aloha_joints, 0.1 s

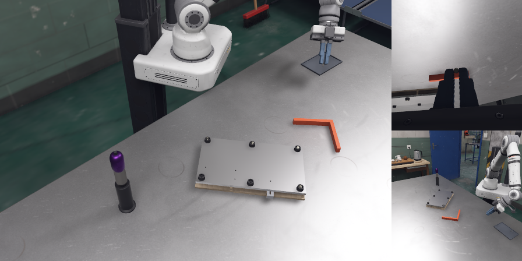R joints -26 36 110 -47 57 -39, 535 84 867, 12 -63 -77, 98 17 1, 6. Torso joints 455. Base. Camera 449 -1152 1651, -22 67 -71, 95 31 0
[-0.461, 0.629, 1.924, -0.817, 1.001, -0.682, 0.06, 0.455, 0.000, 0.000, 0.000]

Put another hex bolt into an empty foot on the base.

[-0.336, 0.535, 2.035, -0.807, 0.872, -0.763, 0.03, 0.455, 0.000, 0.000, 0.000]
